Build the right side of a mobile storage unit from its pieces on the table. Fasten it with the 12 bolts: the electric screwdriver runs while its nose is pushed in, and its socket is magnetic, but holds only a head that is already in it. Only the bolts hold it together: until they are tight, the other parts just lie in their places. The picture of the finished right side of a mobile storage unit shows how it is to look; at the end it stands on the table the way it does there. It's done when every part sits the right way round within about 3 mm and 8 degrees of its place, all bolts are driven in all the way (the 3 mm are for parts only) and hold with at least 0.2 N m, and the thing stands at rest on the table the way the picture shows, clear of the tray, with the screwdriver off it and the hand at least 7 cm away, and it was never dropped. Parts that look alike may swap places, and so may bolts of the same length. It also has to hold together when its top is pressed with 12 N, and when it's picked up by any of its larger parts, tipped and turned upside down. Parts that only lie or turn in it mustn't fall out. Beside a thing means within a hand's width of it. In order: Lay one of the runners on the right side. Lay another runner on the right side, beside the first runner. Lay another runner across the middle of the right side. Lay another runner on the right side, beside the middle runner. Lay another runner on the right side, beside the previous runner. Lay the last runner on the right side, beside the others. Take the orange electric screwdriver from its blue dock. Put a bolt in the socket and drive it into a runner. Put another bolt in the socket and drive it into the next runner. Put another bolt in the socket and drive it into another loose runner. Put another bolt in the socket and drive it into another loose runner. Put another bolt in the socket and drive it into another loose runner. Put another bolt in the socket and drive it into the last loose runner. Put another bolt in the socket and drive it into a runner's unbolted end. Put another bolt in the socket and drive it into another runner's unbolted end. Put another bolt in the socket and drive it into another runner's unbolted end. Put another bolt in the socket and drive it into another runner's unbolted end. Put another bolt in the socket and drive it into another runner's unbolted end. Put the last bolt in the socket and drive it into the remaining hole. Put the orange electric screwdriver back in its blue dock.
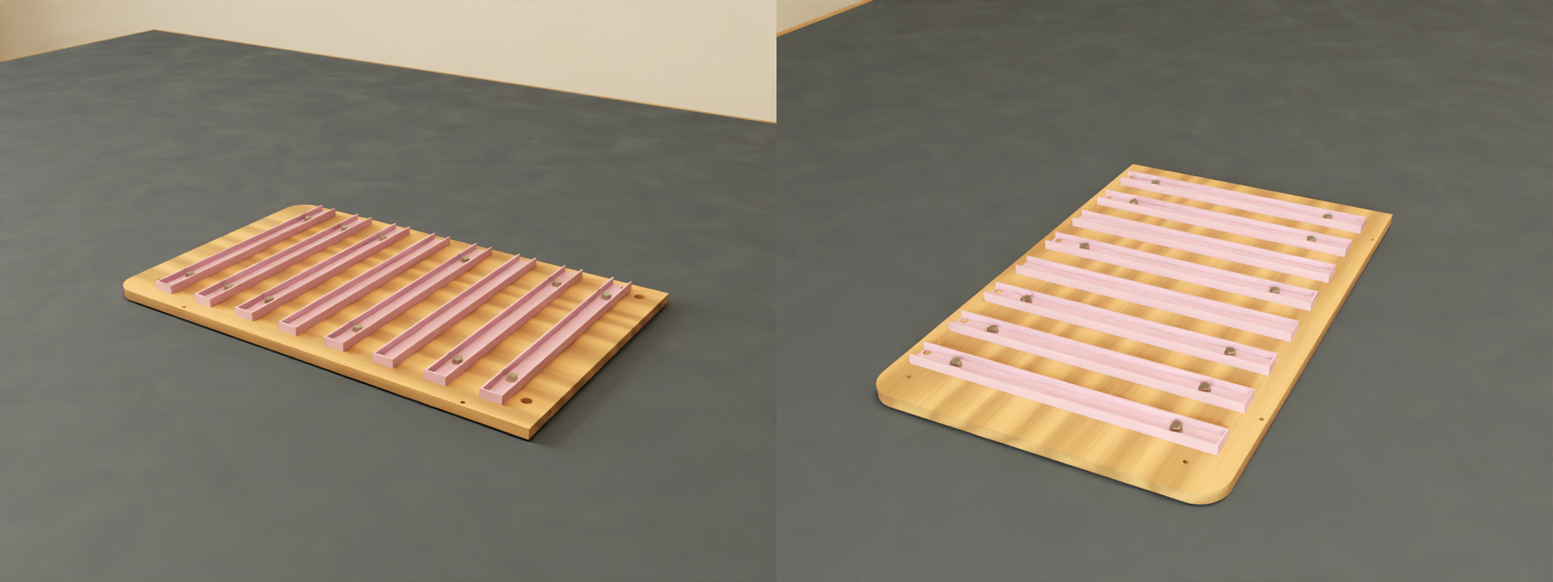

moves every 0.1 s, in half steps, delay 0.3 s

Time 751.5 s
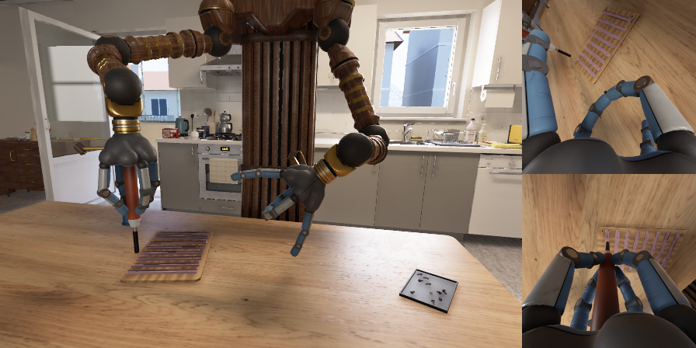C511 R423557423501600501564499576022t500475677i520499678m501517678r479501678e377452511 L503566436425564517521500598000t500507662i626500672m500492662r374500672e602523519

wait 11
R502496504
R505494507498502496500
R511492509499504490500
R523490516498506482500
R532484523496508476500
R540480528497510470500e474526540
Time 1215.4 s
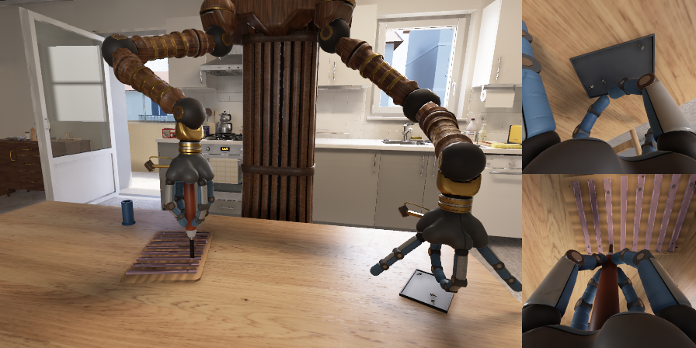C511 R453571440499600494572505569021t500480678i521497678m504521677r481504676e384453505 L604594401500600500519500598005t500512663i646500658m500488662r355500659e630493497

hold
hold
hold
hold
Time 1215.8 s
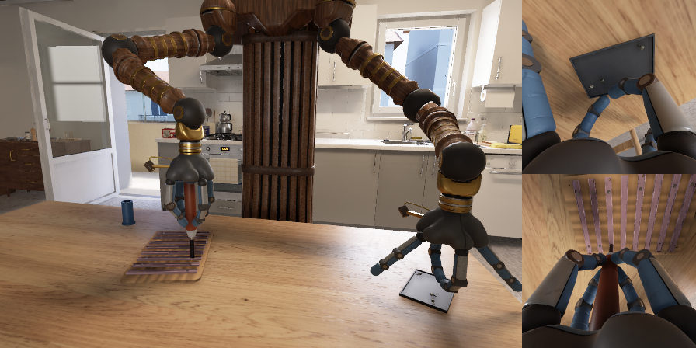C511 R453571440499600494572505569021t500480678i521497678m503521677r480503676e384453505 L604594402500600500519500598005t500512663i646500658m500488662r355500659e630493498

hold
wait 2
R495550512502494500500
R495536510502490500500e510512497
R497468508
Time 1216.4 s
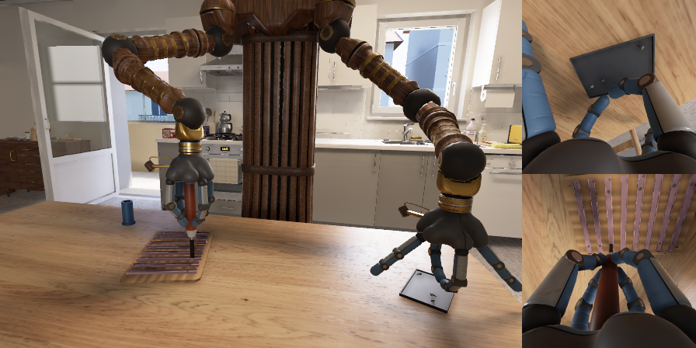C511 R453571440499600494572505569021t500480678i521497678m503521677r480503676e384453505 L604594401500600500519500598005t500512663i646500658m500488662r355500659e630493498

R500398504502498500500e480434498
R500402502
R501454506
Ri458501469
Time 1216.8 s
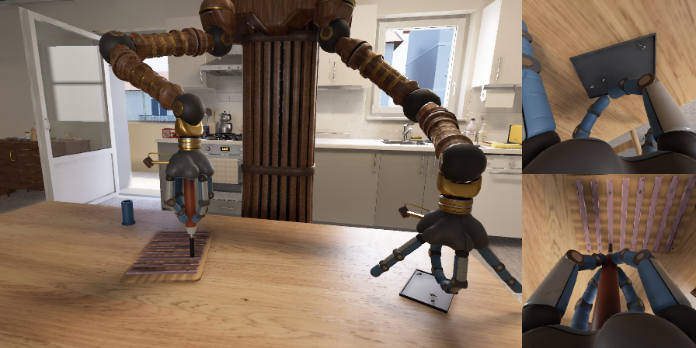C511 R453559440499600494569505572022t500480679i521498678m502521677r480502677e381446505 L603595401500600500519500598005t500512663i646500658m500488662r355500659e630493498

hold
hold
hold
Rr538498472
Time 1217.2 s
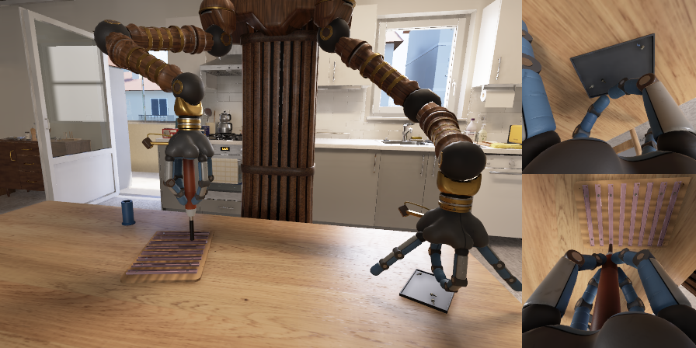C511 R453556441499600495569505572022t500480679i521498678m502521677r480502677e381442505 L604594401500600500519500598005t500512663i646500658m500488662r355500659e631493498

hold
hold
hold
hold
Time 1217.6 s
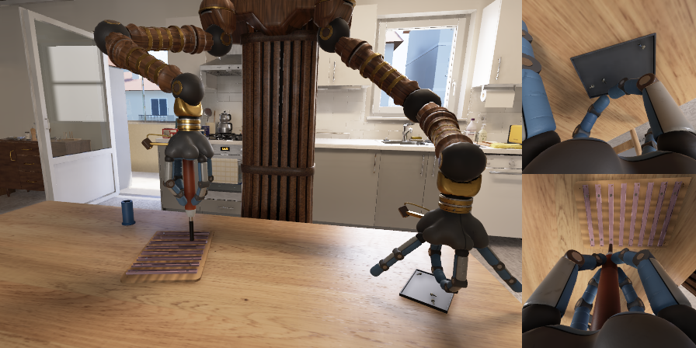C511 R453556441499600495569505572022t500480679i521498678m502521677r480502677e381442505 L604594401500600500519500598005t500512663i646500658m500488662r355500659e631493498

hold
hold
Rm499461471
hold
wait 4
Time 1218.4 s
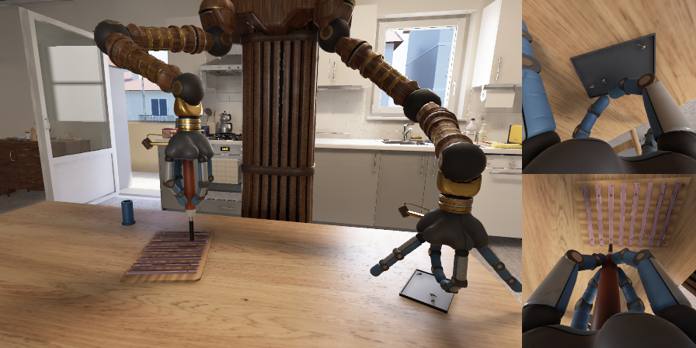C511 R453556441499600495569505572022t500480679i521498678m502521677r480502677e381442505 L604594401500600500519500598005t500512663i646500658m500488662r355500659e631493498

Rr538499472
hold
Rt500529480
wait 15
L494506503502500504500
L490516505501500508500
L485524507501500508500
Ri458501468 L485530509501500508500
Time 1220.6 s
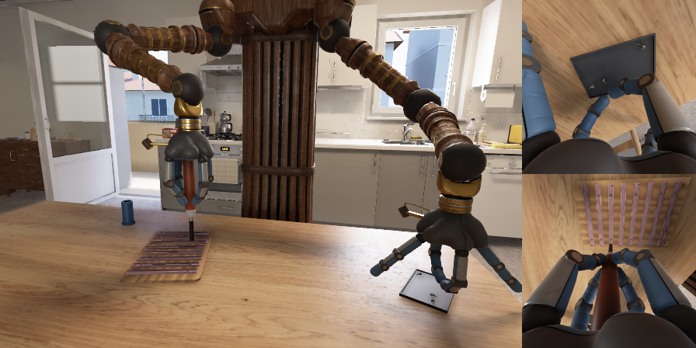C511 R453557441499600495569505572022t500480679i521498678m502521677r480503677e381442505 L604595401499600500519500598005t500512663i646500658m500488662r355500659e630493498

L489526507501500506500
L498518504
L500508502r498499498
hold
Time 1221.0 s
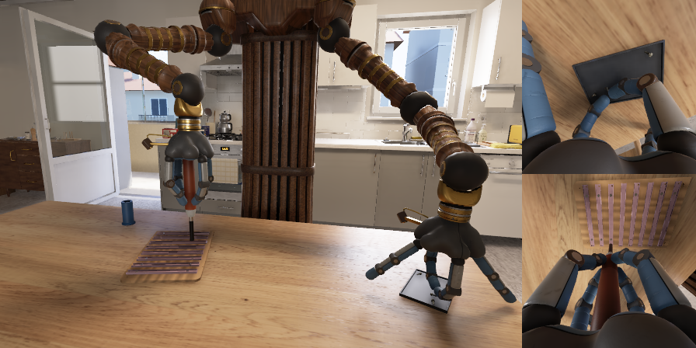C511 R453557441499600495569505572022t500480679i521498678m502521677r480503677e381442505 L600602402492600502519499598005t500512663i646500658m500488662r354501658e627496498

Lt500496501m500504501r500499500
hold
Lt500496501m500504501
Lt500501500m500500501
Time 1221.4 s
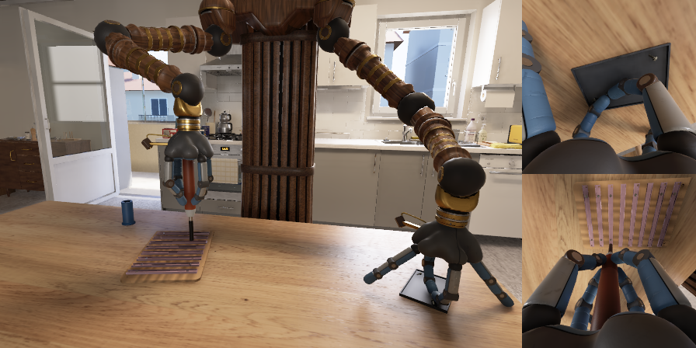C511 R453557441499600495569505572022t500480679i521498678m502521677r480503677e381442505 L600602402494600502518499598004t500512662i646500658m500488662r354501657e626496497

Lt500498499i497500502m500503498r502499502
Li494500505m500503498r506499505
Rt500529481 Li492500506r508499507
L500502504i492500506r509499507
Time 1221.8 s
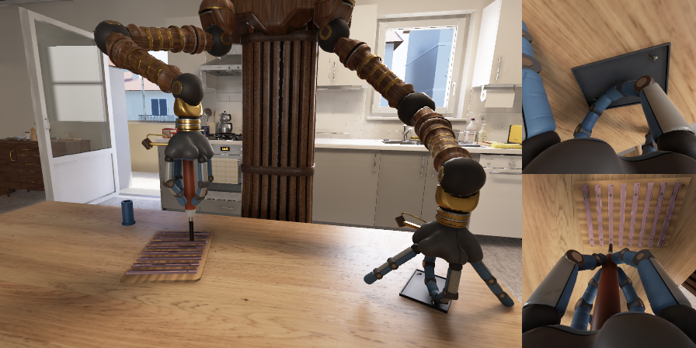C511 R453557441499600495569505572022t500480679i521498678m502521677r480503677e381442505 L600602402494600502518500598000t500508662i646500658m500492662r354501658e626496497

Li492500506
L498500504i492500505r509499507
Li493500505r508499506
Li493500504
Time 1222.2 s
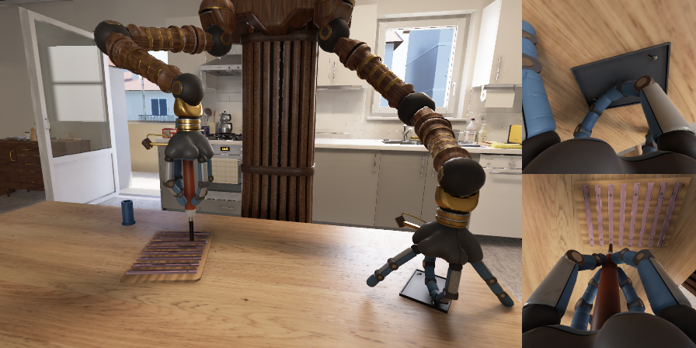C511 R453557441499600495569505572022t500480679i521498678m502521677r480503677e381442505 L601602402495600501518500598000t500507662i636500665m500492662r356501659e626496497

Li495500503
hold
L498498504
hold
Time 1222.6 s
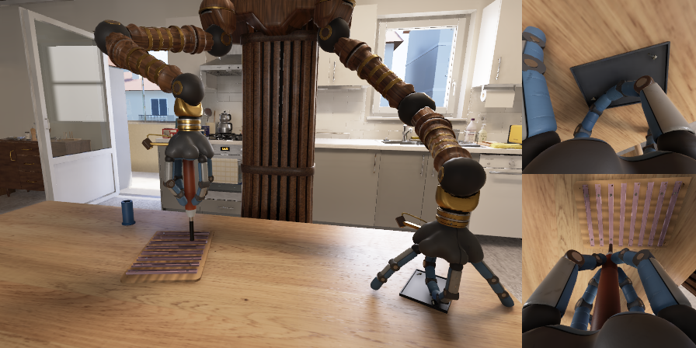C511 R453557441499600495569505572022t500480679i521498678m502521677r480503677e381442505 L601602402494600502518499598000t500507662i628500671m500492662r356500659e626496497

L496500504
hold
hold
hold
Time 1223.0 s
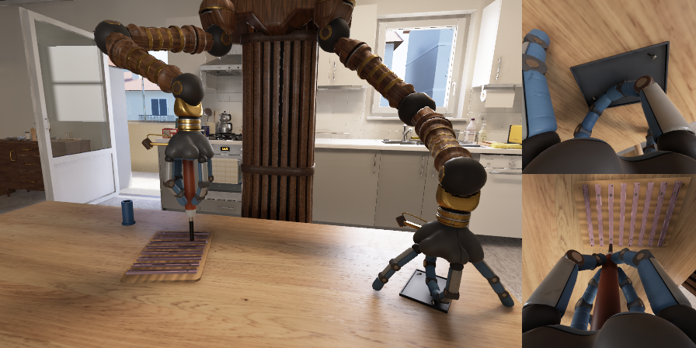C511 R453557441499600495569505572022t500480679i521498678m502521677r480503677e381442505 L601602402494600502518499598000t500507662i627500671m500492662r356500659e626496497

Rm498460471
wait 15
Rm498460470
Rr538498472
hold
hold
hold
R498496502500500498500 L496498504
R498494504499502494500 L496496504
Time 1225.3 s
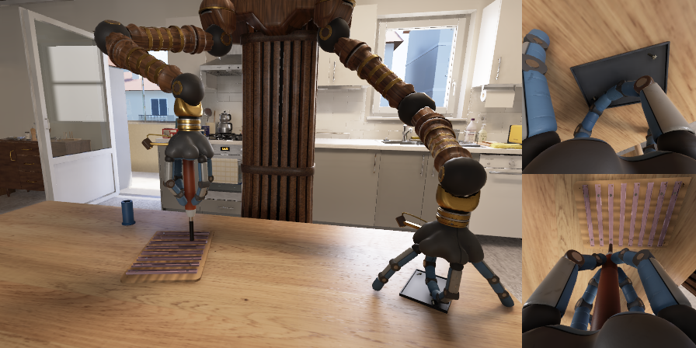C511 R453557441499600495569505572022t500480679i521498678m502521677r480503677e381442505 L601602402494600502518499598000t500507662i627500671m500492662r356500659e626496497

R502490504497504486500 L496490504
R503486506496508478500 L496482504
R503482508496510472500 L492468505499502506500r508500506e512490497
R503480510497510468500 L485452509499500506500r508500506
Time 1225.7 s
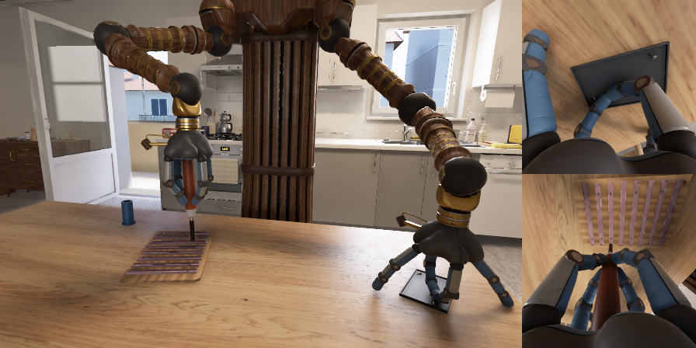C511 R454556441504600494570501571022t500480679i521498678m502521677r480503677e378444508 L601601402494600502518499598000t500507662i627500671m500492662r358500661e627496498

R507480509495510465500e461534557 L468446517501500510500r508500505
R507480509495510465500 L441452527503500516500r507500505
R505480508497510466500 L425458530502500520500r506500504
R503484508497510466500 L417460531504500522500
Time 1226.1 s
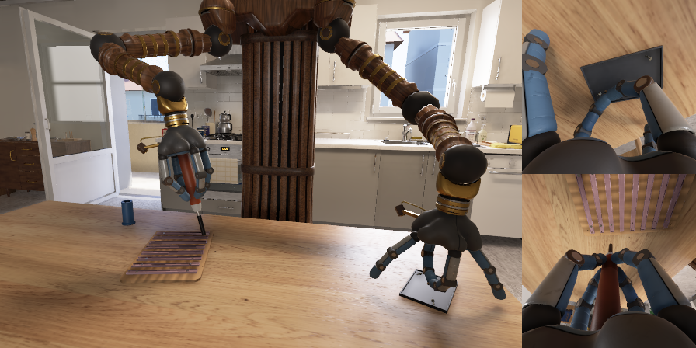C511 R456552442526596490574486566022t500480679i521498678m502521677r480503677e368450520 L596592404489599501519501598000t500507662i627500671m500492662r368500668e631495500

R503482506497510466500 L415462531504500522500e493516509
R505482507499510466500 L413466533502500522500
R507480509501508466500e496554550 L415468535502500522500
R507480509501508466500 L412468536504500522500
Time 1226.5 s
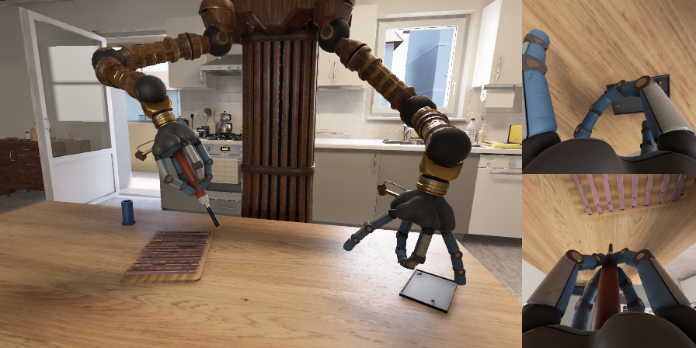C511 R458548443549586485573468561022t500480679i521498678m502521677r480503677e362460534 L578583410474596503518502598000t500507662i627500671m500492662r373500671e631499506

R507482509501508468500 L411472534504500522500e479524510
R507486509501508470500 L407476534504498522500
R505488507500506476500 L409478534502500522500
R504490504499504484500 L409484534502500524500e471528515
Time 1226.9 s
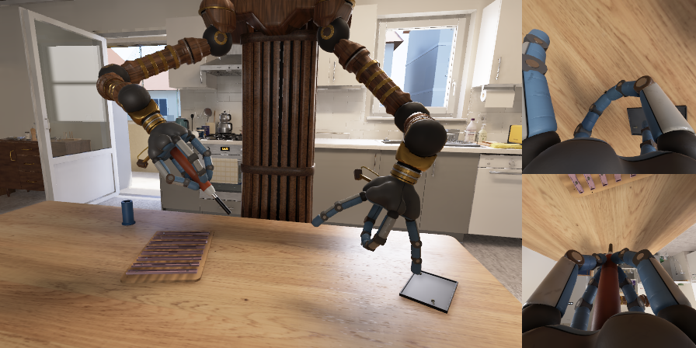C511 R460544444568571482566450556022t500480679i521498678m502521677r480502677e361473546 L558577417458591505517503598000t500507662i627500671m500492662r373500672e628504510

R504494502499502490500 L411486534502500524500
L411486534502500522500
R502498502500500500500m499460470 L409484534502500522500e465528513
L409482534502500522500
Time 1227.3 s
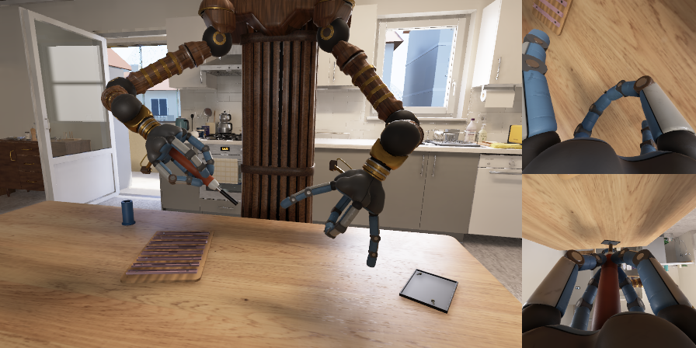C511 R461542445577561480561441554022t500480679i521498678m502521677r480502677e363481552 L537572424444582506516504599000t500507662i627500671m500492662r373500672e622511515

L409482534502498522500
L407484534502498522500e461524515
L415488531500500518500
L428490524501500514500
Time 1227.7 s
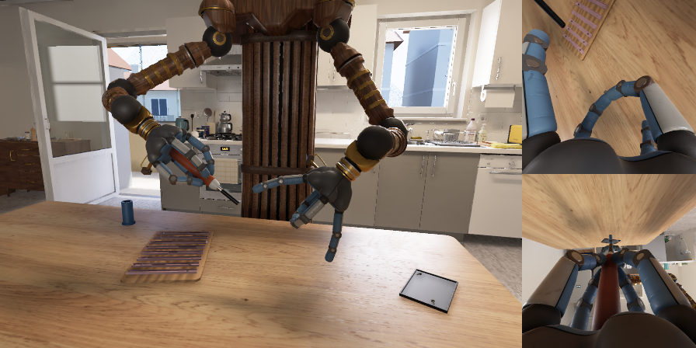C511 R462542445577561480561441553022t500480679i521498678m503521677r480503677e363481552 L516569431431572507515505599000t500507662i627500671m500492662r373500672e614518519

Rt500528481 L440494519501500510500
Rr537498472 L450498516
L463498513
L475500508
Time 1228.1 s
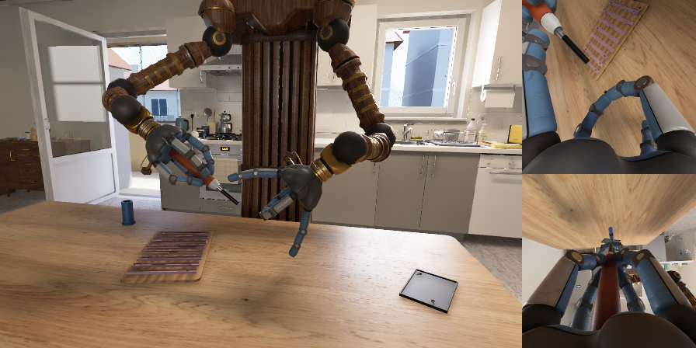C511 R462542445577561480561441554022t500480679i521498678m503521677r480503677e363481552 L498566436424564508514506599000t500507662i627500671m500492662r373500672e607522520

L486500505
hold
L502498502
Rm498460470
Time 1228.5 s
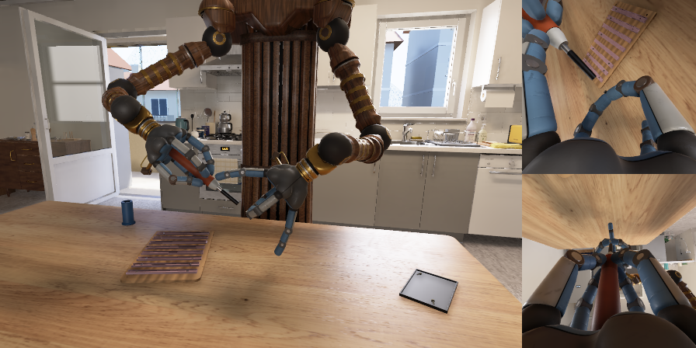C511 R461542445577561480561441554022t500480679i521498678m503521677r480502677e363481552 L492567438424564508515506599000t500507662i627500671m500492662r373500672e603522520

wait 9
Lt500498498
hold
hold
hold
hold
hold
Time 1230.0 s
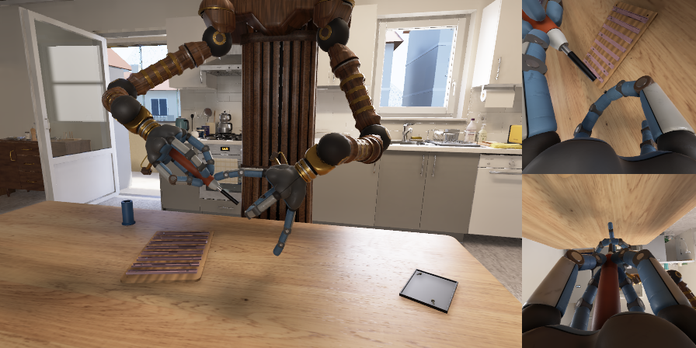C511 R462542445577561480561441553022t500480679i521498678m502521677r480502677e363481552 L492567438423564507514506599000t500507662i627500671m500492662r373500672e603523520

hold
hold
hold
hold
Ri457502467
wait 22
Rt501528482
Rt501528482
Rt501528482
hold
hold
hold
hold
L500496504t500499499i501500500m499502499r499500499
L497492506i503500499m499501499r497500498e505496494
L493488507498498500500i505500497m499501500r495500497
L489484507t500499500i506500496r494500496
L485482509498498502500i506500496r493500496
L487486507i506500496r494500496
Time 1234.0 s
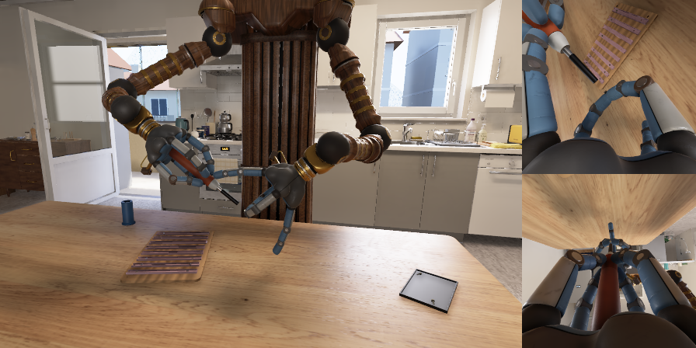C511 R462542445577561480561441553022t500480679i521498678m502521677r480502677e363481552 L491565438423564507514506599000t500507662i629500670m499492662r371500670e604523520

Rt501528482 L493490507t500500499i505500496m500500499r495500496
Rt501528482 L495492506i504500497r497500497
Rt501528482 L498494504i503500497m501500500r497500497
Rt501528482 L498496504i503500498r497500498
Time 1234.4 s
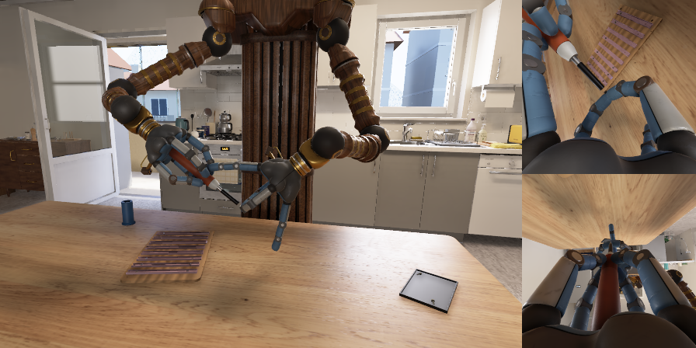C511 R461542445577561480561441554022t500480679i521498678m502521677r480502677e363481552 L488563439423564505513507599000t500507663i636500665m499492663r364500666e603523521

Rt501528482 L498496502
Rt501528482 L498494502t500500501i502500499r498500499
Rt501528482
Rt501528482 L502496504
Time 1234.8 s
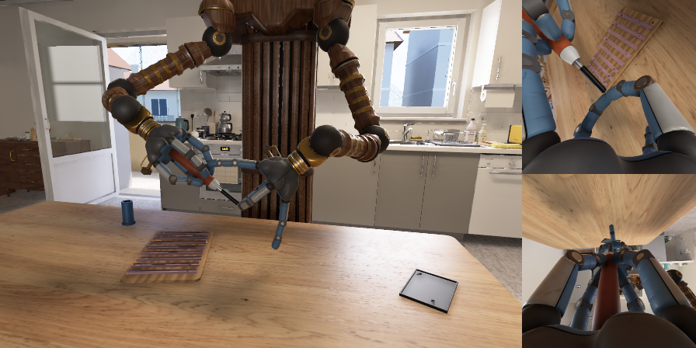C511 R462542445577561480561441553022t500480679i521498678m502521677r480502677e363481552 L487562440423564505513507599000t500508662i640500662m500492663r360500662e603523521

Rt501528482
Rt501528482 Lm500501499
Rt501528482 L500500504
Rt501528482
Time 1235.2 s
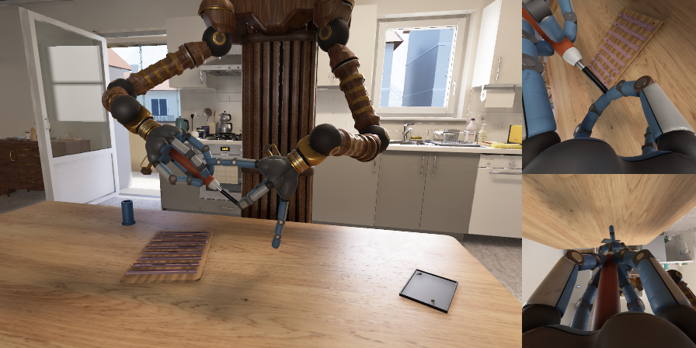C511 R461542445577561480561441554022t500480679i521498678m502521677r480502677e363481552 L487561440423564505513507599000t500508663i641500662m500492663r359500662e603523521

Rt501528482
Rt501528482 L502498502
Rt501528482 L504498502
Rt501528482 L508502501i500500499
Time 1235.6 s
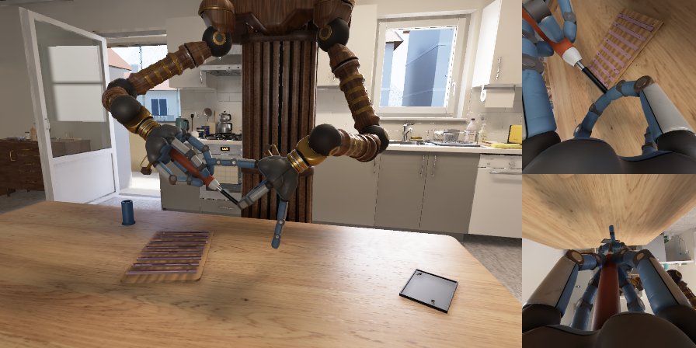C511 R461542445577561480561441554022t500480679i521498678m503521677r480502677e363481552 L486561440423564505513507599000t500508663i641500662m500492663r359500662e603523521

Rt501528482 L510506501
Rt501528482 L512508499
Rt501528482 L512508499
Rt501528482 L512506499i501500500
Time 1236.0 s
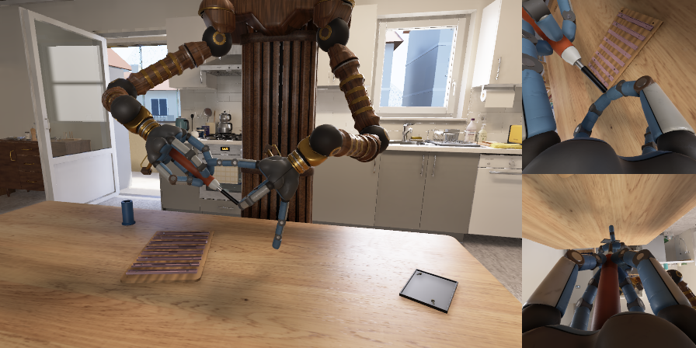C511 R462542445577561480560441554022t500480679i521498678m502521677r480502677e363481552 L488562440423563505513507599000t500508663i640500662m500492663r359500662e603523521

Rt501528482 L510504501
Rt501528482
Rt501528482
Rt501528482
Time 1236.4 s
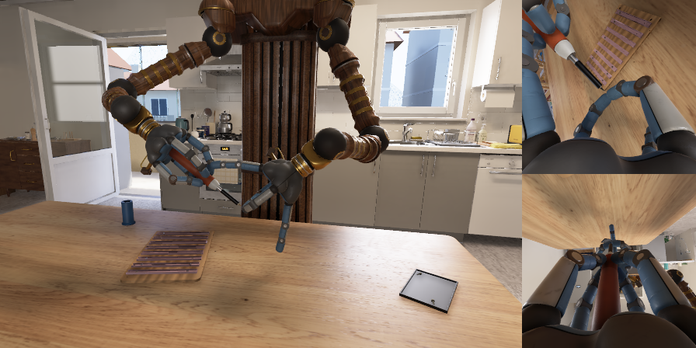C511 R461542445577561480561441553022t500480679i521498678m502521677r480502677e363481552 L490564439423563505513507599000t500508663i642500661m500492662r359500662e603524522

Rt501528482
Rt501528482
Rt501528482
Rt501528482
Rt501528482
Rt501528482
Rt501528482
Rt501528482
Rt501528482r537499473
Rt501528482
Rt501528482
Rt501528482
Rt501528482
Rt501528482
Rt501528482
Rt501528482
Rt501528482
Rt501528482
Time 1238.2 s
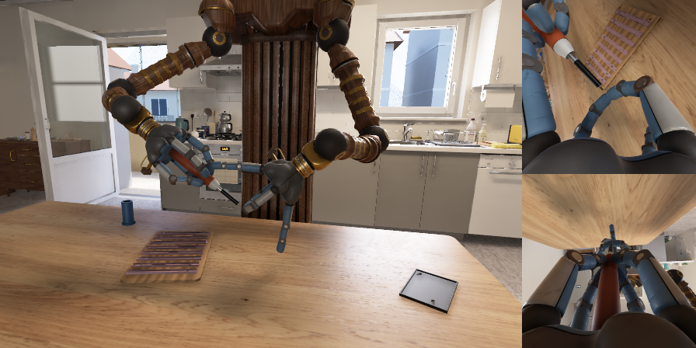C511 R461542445577561480561441553022t500480679i521498678m502521677r480503677e363481552 L490564439423564505513507599000t500508663i641500661m500492662r359500662e603524522

Rt501528482
Rt501528482
Rt501528482
Rt501528482i457503467
Rt501528482
Rt501528482
Rt501528482
Rt501528482
Rt501528482
Rt501528482r537498473
Rt501528482
Rt501528482
Rt501528482
Rt501528482
Rt501528482
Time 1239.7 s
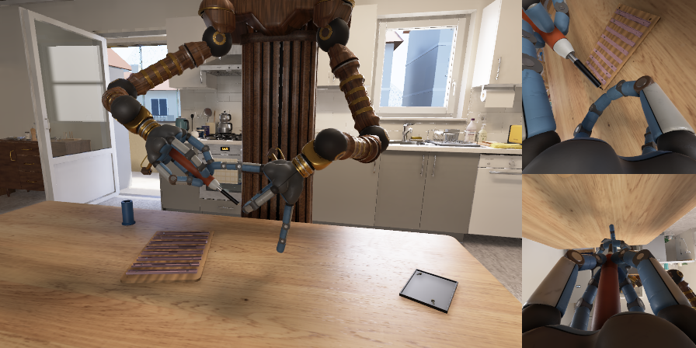C511 R461542445577561480561441553022t500480679i521498678m502521677r480502677e363481552 L490564439423564505513507599000t500508663i641500661m500492662r359500662e603524522

Rt501528482
Rt501528482
Rt501528482i457502467
Rt501528482
Rt501528482
Rt501528482
Rt501528482
Rt501528482
Rt501528482
Rt501528482
Rt501528482
Rt501528482 Lr499500499
Rt501528482 Lt500501500i502500499m500499500r498500498
Rt501528482 Lt500504500i504500497m500497501r496500496
Rt501528482 Li504500497m500496501r496500496
Rt501528482 Lt500503500
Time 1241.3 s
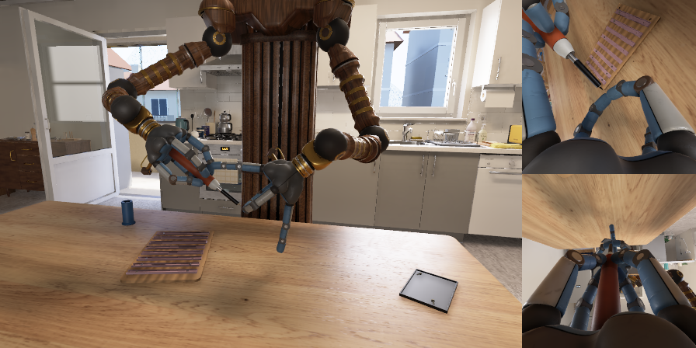C511 R461542445577561480561441553022t500480679i521498678m502521677r480502677e363481552 L490564439423564505513507599000t500508663i642500661m500492662r358500661e603524522

Rt501528482
Rt501528482 Li502500498
Rt501528482 Lr499500500
Rt501528482
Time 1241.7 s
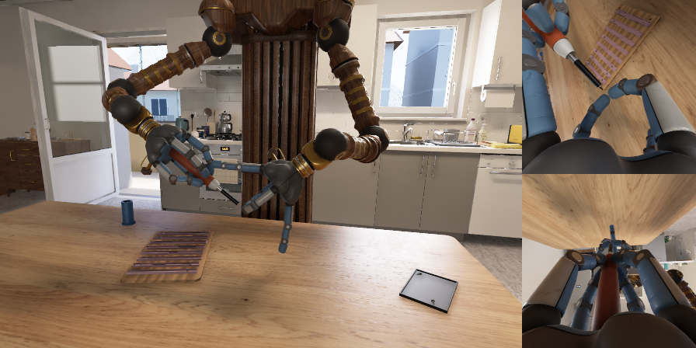C511 R461542445577561480561441553022t500480679i521498678m502521677r480502677e363481552 L490564439423564505513507599004t500512663i644500659m500488663r355500658e603524522

Rt501528482
Rt501528482
Rt501528482
Rt501528482
Rt501528482
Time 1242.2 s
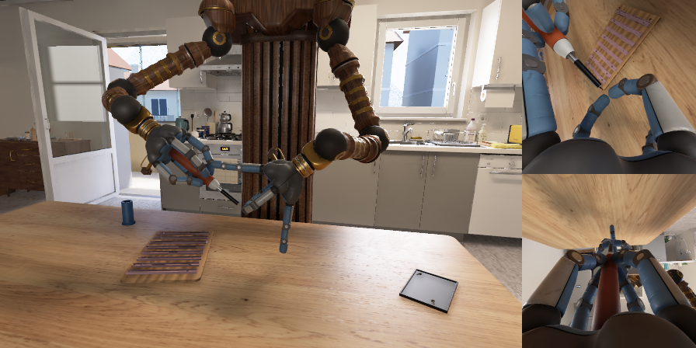C511 R461542445577561480561441553022t500480679i521498678m502521677r480502677e363481552 L490564439423564505513507599004t500512663i644500659m500488663r354500657e603524522

Rt501528482
R500496504t501528482 L506498503
R493492505500500502500t501528482e494488495 L514498501
R489494507501498506500t501528482 L526498496498498498500e514494497
R491504511500496518500t501528482 L545500488498500496500
R497514516500494528500t501528482 L566508482499502492500
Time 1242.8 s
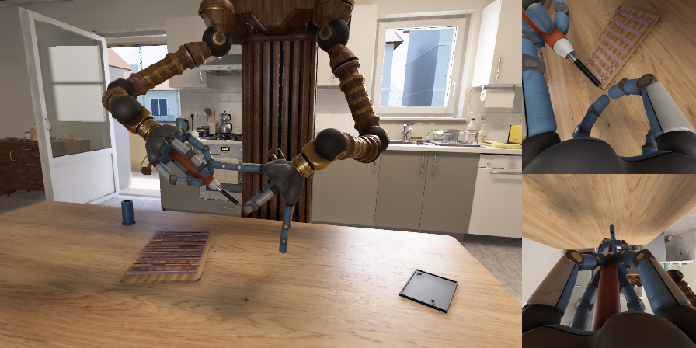C511 R461542445577561480561441553022t500480679i521498678m502521677r480502677e363480552 L491564439423564505513507599004t500512663i644500659m500488663r354500658e604524523

R497518516501494534500t501528482 L583518471497502486500
R496520518503492536500t501528482e493430443 L590524464498502480500e539468465
R495518516501492538500t501528482 L592526462498502478500
R497520516501492536500t501528482 L590522464496502478500
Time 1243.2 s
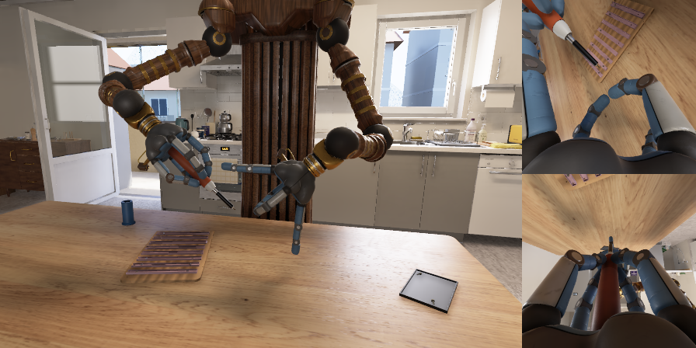C511 R459545448565574483569453556022t500480679i521498678m502521677r480502677e359470546 L504566435427569504513508599004t500512663i644500659m500488663r354500658e609521522

R498522520503492536500t501527482m498460469 L588522464496504476500
R496522520505492537500t501527482 L588524462498504476500e530462458
R496520518505490537500t501527482e530452430 L588524462498502478500
R496522518505490537500t501528482 L588522462496502478500
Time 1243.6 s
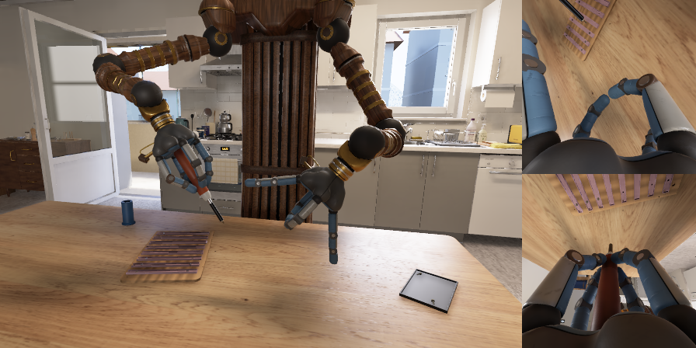C511 R457551451545588487575470559022t500480679i521498678m502521677r480502677e360457534 L522572427438579504516508598004t500512663i644500659m500488663r354500658e617514515

R496522518505490537500t501527483r537499473 L587520466496502476500
R496522518505490535500t501527482 L585518467496502476500e521466466
R496522518505492533500t501527482 L583520467496502478500
R497522516506494527500t501527482 L583524467498502478500
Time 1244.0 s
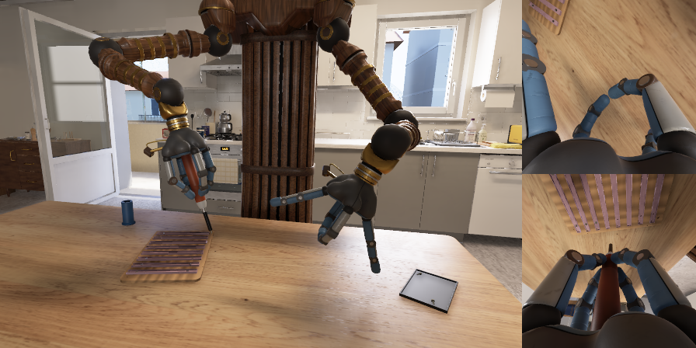C511 R455557455517598492576492565022t500480679i521498678m502521677r480502677e367448520 L545578417455589503520506598004t500512663i644500659m500488663r354500658e623507509

R497520510503496516500t501527483 L583524465498502476500
R498516504t501527483e518504483 L584522463496502476500e503466462
Rt501527482 L584520463496502476500
Rt501527482 L583520465496504478500
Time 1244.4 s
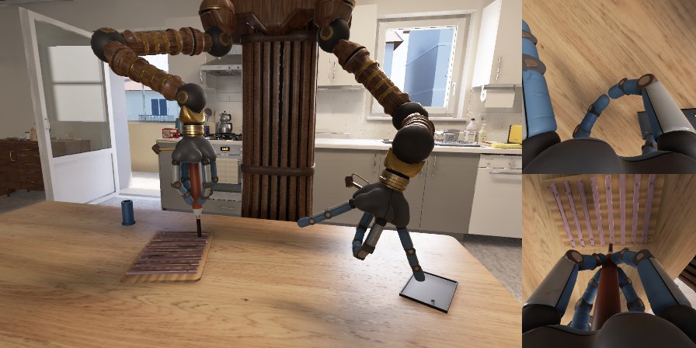C511 R454562458499600496573504568022t500480679i521498678m502521677r480502677e376446511 L562583410468595503522505597004t500512663i644500659m500488663r354500658e626501503

R500496504t501527482 L583522465498504478500e491470461
Rt501527483 L584520463498502478500
Rt501527483 L569518468496502480500
Rt501527482 L554514477497502484500
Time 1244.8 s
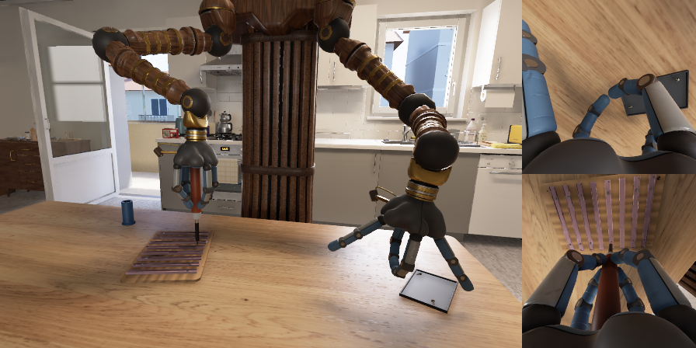C511 R453564458498600496573505568022t500480679i521498678m502521677r480502677e376446510 L582589402485599502526502597004t500512663i644500659m500488663r354500658e627494496

Rt501527482 L535510487497500490500
Rt501527482 L521504494497500494500
Rt501527482 L508500501
Rt501527482
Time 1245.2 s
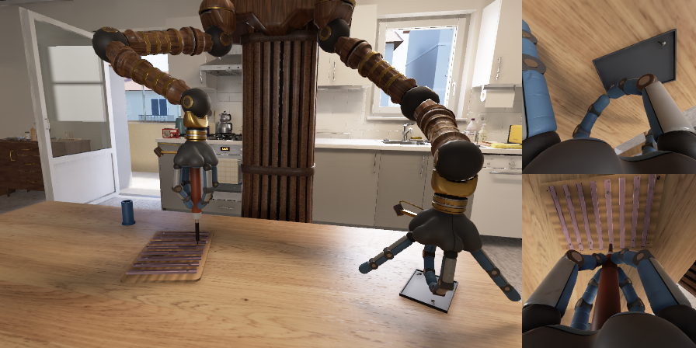C511 R453564458498600496573505568022t500480679i521498678m502521677r480502677e376446510 L598594394498600501527500596004t500512663i644500659m500488663r354500658e625491491

Rt501527482
Rt501527482
Rt501527482
Rt501527482
